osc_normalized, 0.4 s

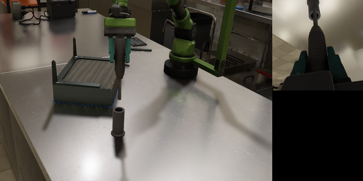R 530 311 261, 19 40 -90, -90 43 0, 37. Camera 977 1098 604, -49 -75 -44, -85 52 5

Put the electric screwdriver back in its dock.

[0.073, 0.159, -0.025, -0.009, -0.024, -0.109, 0.42]
